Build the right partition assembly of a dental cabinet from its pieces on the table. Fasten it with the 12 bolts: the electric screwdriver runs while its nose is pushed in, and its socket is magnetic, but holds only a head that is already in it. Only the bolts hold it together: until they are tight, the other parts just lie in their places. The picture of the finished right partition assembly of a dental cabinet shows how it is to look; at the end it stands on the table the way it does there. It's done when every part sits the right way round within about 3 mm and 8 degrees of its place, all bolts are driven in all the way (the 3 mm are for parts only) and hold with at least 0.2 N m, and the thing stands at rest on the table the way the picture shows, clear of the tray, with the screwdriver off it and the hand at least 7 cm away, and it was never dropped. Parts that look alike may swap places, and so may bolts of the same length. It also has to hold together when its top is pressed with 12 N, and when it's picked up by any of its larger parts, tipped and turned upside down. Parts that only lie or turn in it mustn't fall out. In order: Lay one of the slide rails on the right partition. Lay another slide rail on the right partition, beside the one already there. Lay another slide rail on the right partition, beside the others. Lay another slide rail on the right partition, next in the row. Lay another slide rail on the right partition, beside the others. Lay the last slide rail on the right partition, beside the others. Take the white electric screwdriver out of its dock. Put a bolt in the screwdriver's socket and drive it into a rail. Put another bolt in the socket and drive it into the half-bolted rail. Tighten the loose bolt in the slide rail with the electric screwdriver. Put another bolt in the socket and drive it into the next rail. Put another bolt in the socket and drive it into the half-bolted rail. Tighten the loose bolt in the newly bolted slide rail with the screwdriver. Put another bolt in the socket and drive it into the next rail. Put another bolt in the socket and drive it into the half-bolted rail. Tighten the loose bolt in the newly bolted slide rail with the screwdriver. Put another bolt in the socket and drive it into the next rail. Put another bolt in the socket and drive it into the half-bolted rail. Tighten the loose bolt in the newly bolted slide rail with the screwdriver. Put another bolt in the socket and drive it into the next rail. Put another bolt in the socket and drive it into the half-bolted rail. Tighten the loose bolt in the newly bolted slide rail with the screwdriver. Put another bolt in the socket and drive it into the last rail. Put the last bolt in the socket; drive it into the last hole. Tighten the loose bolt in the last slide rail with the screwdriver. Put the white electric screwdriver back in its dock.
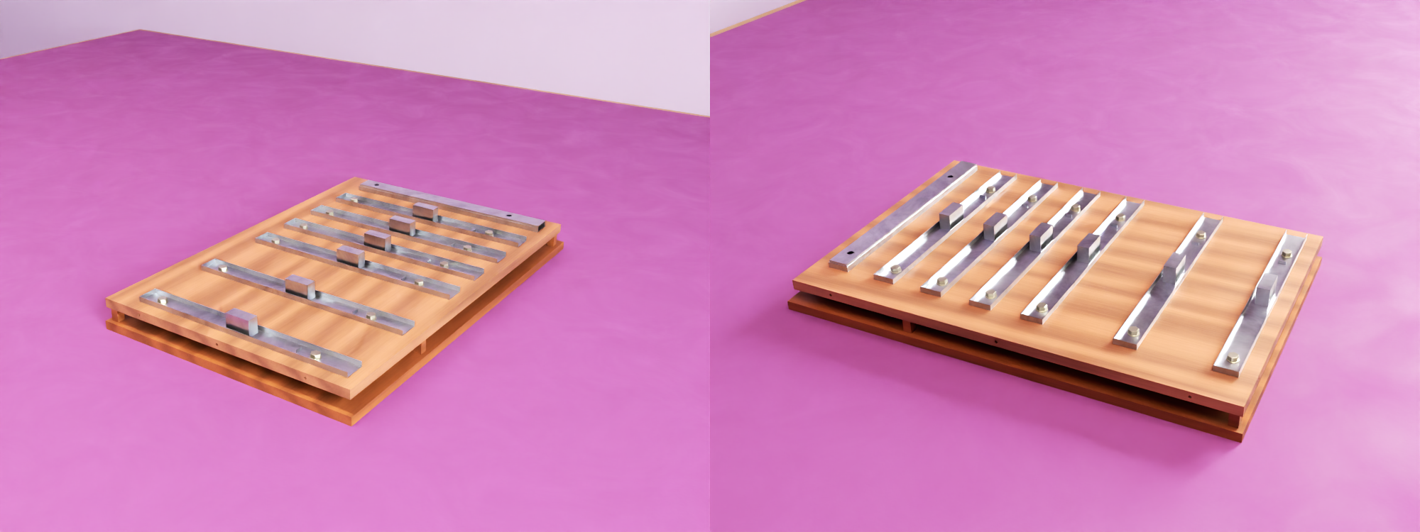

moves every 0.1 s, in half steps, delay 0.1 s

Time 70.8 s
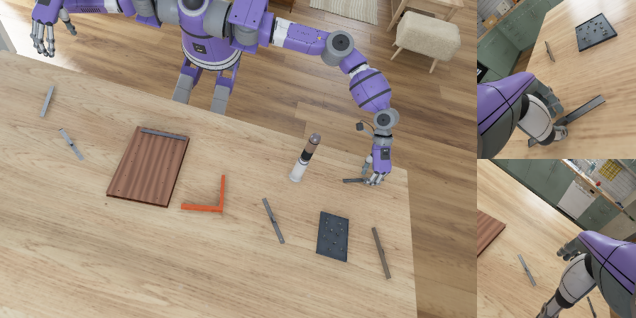C554 R392652452500600500473500404096t515488623i521606624m504606625r487607622e362657514 L649723400500600500488500599023t515472624i523435626m506434626r490460566e608650480

L500506500
L500506500
L500508500
L500508500
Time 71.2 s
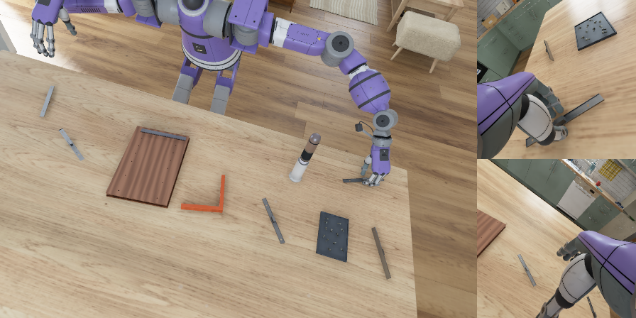C554 R392652452500600500473500404096t515488623i521606624m504606625r487607622e362657514 L649724400500600500488500599023t515472624i523435626m506434626r490460566e608651479

L500506500
L500500500
Lm501500500
hold
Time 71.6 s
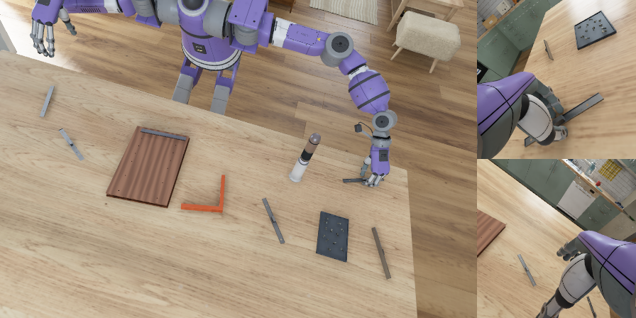C554 R392652452500600500473500404096t515488623i521606624m504606625r487607622e362657514 L649724400500600500488500599023t515472624i523435625m506434626r490460566e608651479

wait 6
Li501500500
hold
hold
L500498500t500499500i500502500m500502500
Lt500496500i499506500m500505500
Lm500505500
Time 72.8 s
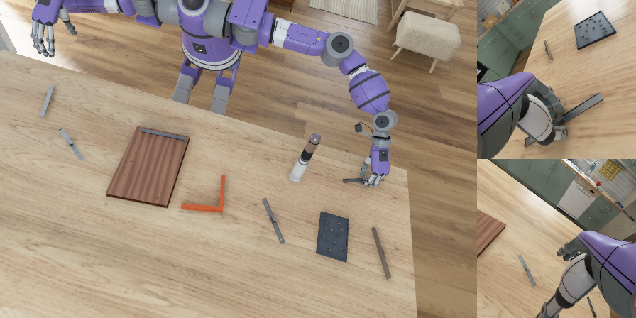C554 R392652452500600500473500404096t515488623i521606624m504606625r487607622e362657514 L649724400500600500488500599020t515471624i524437626m507436626r490460566e608651479

Lt500496500i500506500m500506500
Lt499497500i500506500m500506500
Lt499497500i500506500m500506500
Lt500496500i500500499m499500499
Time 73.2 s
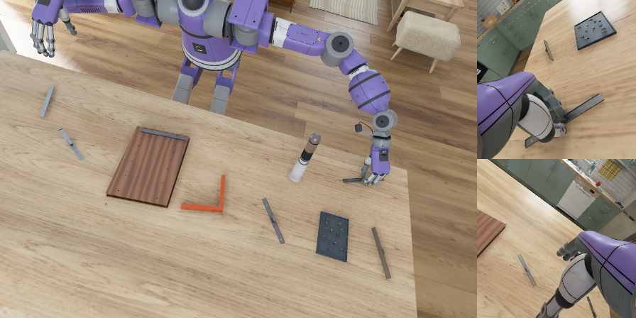C554 R392652452500600500473500404096t515488623i521606624m504606625r487607622e362657514 L649724400500600500488500599007t515466624i524444626m507444626r490460566e608651479

Lt500496500
Lt501500500i500499500m499500500
Lt500498499i500504500m500504500r500500499
Lr500499498
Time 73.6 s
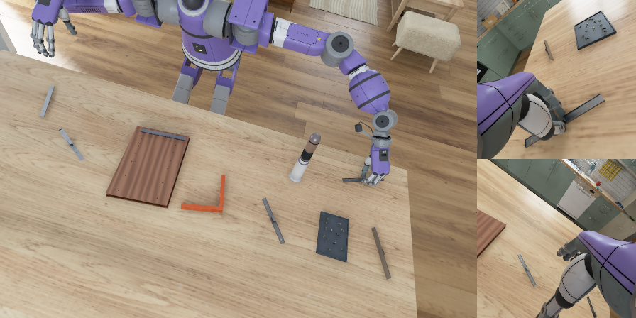C554 R392652452500600500473500404096t515488623i521606624m504606625r487607622e362657514 L649724400500600500488500599007t515465624i524443626m506443626r490460566e608651479

Lr500500497
Lr500500497
Lt500497499r500500498
hold
